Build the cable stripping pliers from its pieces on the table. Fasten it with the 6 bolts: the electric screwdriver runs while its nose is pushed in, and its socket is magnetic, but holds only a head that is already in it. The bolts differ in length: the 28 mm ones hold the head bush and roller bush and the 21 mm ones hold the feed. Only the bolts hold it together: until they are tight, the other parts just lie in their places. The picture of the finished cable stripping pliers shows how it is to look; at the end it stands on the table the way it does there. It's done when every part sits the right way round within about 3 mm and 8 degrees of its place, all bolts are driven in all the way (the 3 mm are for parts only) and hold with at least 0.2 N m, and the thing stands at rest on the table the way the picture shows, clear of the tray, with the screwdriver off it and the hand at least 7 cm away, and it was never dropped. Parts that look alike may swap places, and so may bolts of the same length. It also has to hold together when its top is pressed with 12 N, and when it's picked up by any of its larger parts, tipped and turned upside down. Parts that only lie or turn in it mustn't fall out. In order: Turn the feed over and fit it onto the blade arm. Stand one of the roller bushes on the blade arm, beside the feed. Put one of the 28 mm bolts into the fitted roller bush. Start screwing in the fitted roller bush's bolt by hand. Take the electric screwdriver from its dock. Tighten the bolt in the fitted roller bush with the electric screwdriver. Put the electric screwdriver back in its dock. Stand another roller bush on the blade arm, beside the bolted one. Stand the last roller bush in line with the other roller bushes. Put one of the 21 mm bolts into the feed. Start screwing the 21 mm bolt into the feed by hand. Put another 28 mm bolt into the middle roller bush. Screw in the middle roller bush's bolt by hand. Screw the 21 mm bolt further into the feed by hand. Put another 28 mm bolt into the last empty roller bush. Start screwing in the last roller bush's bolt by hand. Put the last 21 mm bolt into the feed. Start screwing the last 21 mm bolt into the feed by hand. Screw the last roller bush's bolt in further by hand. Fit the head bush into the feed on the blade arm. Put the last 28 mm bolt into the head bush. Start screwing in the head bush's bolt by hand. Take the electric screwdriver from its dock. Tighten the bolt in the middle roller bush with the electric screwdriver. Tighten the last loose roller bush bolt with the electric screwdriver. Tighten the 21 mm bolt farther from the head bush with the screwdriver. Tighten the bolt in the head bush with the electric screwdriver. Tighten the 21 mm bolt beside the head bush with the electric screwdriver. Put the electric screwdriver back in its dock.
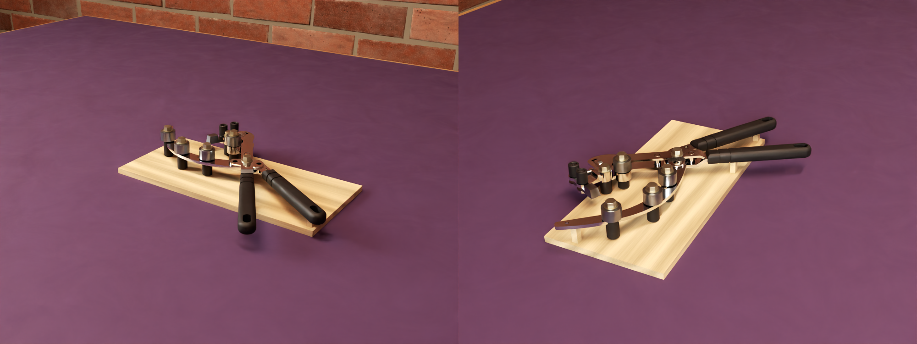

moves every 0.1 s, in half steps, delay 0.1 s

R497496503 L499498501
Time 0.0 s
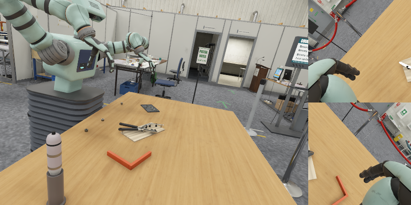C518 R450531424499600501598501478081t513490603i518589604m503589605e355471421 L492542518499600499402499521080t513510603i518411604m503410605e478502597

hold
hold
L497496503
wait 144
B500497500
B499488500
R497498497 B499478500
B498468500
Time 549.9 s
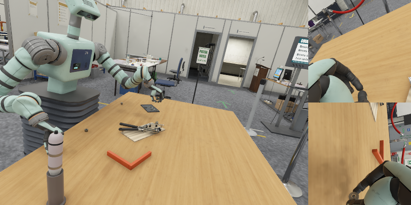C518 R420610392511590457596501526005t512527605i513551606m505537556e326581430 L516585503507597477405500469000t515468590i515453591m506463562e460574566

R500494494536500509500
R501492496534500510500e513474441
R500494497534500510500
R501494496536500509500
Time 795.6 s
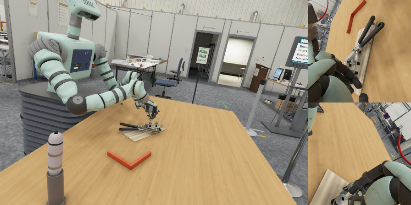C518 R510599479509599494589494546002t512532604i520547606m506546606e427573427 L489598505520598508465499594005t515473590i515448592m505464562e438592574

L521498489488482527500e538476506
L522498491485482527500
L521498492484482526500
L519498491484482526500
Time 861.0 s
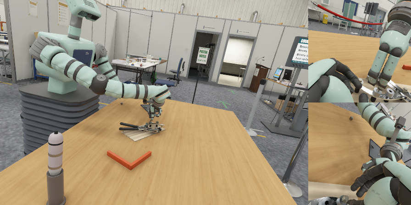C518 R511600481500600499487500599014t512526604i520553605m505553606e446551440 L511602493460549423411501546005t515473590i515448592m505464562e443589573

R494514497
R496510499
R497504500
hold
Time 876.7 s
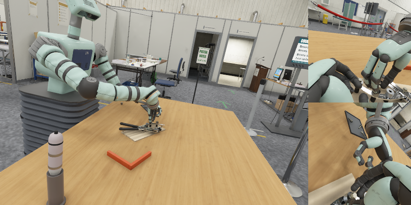C518 R511604480499600499522501598013t513527604i520552605m506552605e443552431 L511602492460549423411501546005t515473590i515448592m505464562e443589573

R497496503500446500500
R496496502500470500500
hold
hold
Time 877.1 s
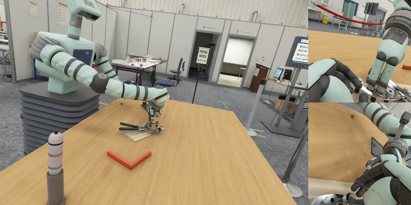C518 R511603481499600500487500599013t513527604i520552605m506552605e447549440 L511602493460549423411501546005t515473590i515448592m505464562e443589573

Rt500502500i500498500m500498500
Rt500505500i500496500m500495500
Ri500496500
Rt500501500i500499500m499500500
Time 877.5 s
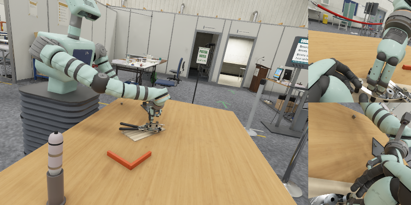C518 R511603481499600499487501599008t513529605i520550605m506549605e447549440 L511602492460549423411501546005t515473590i515448592m505464562e443589573

Rt500504498i500499499m500500499
hold
R496496499500502500500t500505499i500498500m500498500
R497498500500518500500
R496498502499538499500
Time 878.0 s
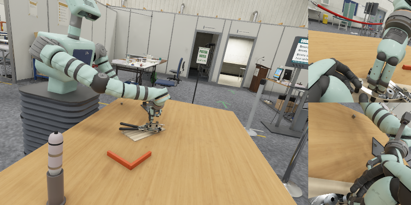C518 R511603481499600499490501600004t513532604i520549605m505548605e446550438 L511602492460549423411501546005t515473590i515448592m505464562e443589573

R494498500499560499500
R496498499500580500500
R497498500500590500500t501503499
R496498502501592499500
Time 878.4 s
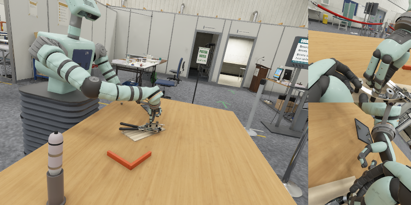C518 R511603480498600498540503592003t512532604i520548605m505548605e439552423 L511602492460549423411501546005t515473590i515448592m505464562e443589573

R496500502501590499500t501503499i499497499m500498499
R496500502503588500500
R497500503501590499500
R497498503500592497500i500498499m500499500
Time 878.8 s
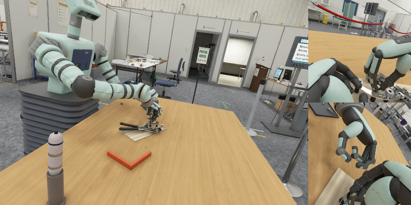C518 R510603480497600500589502545002t512532604i520548605m505547604e437551419 L511602492460549423411501546005t515473590i515448592m505464562e443589573

R497498503499592499500
R499500504500588500500
R500500503500574500500e520512549
R499498501499554499500
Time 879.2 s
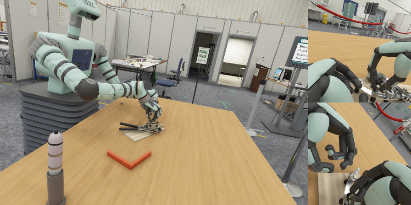C518 R510603480498600502598502480002t512532604i520547605m505546604e440555427 L511602492460549423411501546005t515473590i515448592m505464562e443589573

R499498501497530500500i499499500
hold
hold
hold
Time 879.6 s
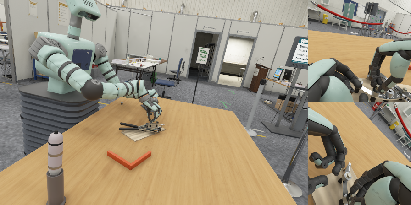C518 R510603480499600501592501461002t512532604i520547605m505546604e441556430 L511602492460549423411501546005t515473590i515448592m505464562e443589573

Rt502504499
Rt501502500i500499500
Rt500501500i500499500
Rt500499500i500501500m500501500
Rt500498500i500502500m500502500
Rt500497500i500503500m500503500
